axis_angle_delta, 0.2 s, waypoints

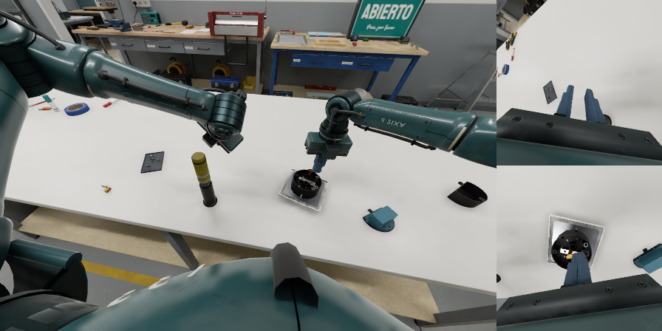R 535 -130 112, -2 2 -100, 12 -99 -2, 0. L 510 186 206, 58 39 -72, -25 -75 -61, 22. Base. Camera 109 15 520, 69 13 -71, 18 -98 0

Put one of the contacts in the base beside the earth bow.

right position: 0.1 -0.2 -1.0; rotation: -0.75 -0.58 0.32 1.5; gripper: 0.0
left position: -0.1 5.1 0.1; rotation: -0.04 0.90 0.44 7.9
base: 0.0 0.0 0.0
